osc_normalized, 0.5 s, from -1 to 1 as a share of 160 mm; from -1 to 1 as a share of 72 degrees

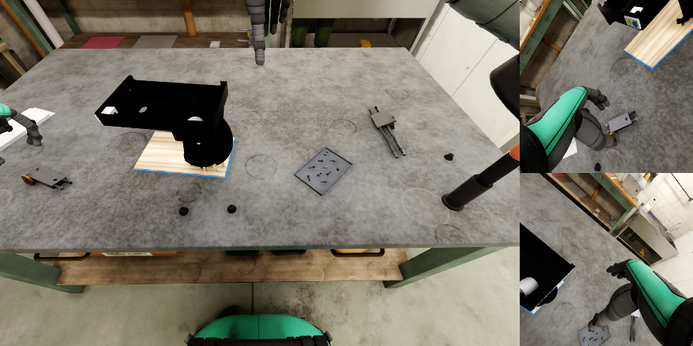R 581 -7 314, 0 0 -100, 100 0 0, 96, tips 15 -12 123, 21 106 124, 4 106 125, -13 107 122, -28 104 102. L 492 523 136, -16 12 -98, -95 26 19, 57, tips 15 -11 124, 24 -83 125, 6 -83 125, -10 -39 65, -21 -39 58. Base. Camera 155 -1 485, 61 -1 -80, -1 -100 0

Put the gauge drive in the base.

[0.000, 0.000, 0.000, 0.000, 0.000, 0.000, -1.00, 0.000, 0.000, 0.000, 0.000, 0.000, 0.000, 0.000, 0.000, 0.000, 0.000, 0.000, 0.000, 0.000, 0.000, 0.000, 0.139, 0.139, -0.345, 0.026, 0.031, -0.058, 0.09, 0.000, -0.065, -0.008, -0.001, 0.036, -0.001, -0.001, 0.028, -0.005, 0.000, -0.004, -0.018, 0.004, 0.003, -0.009, 0.000, 0.000, 0.000]
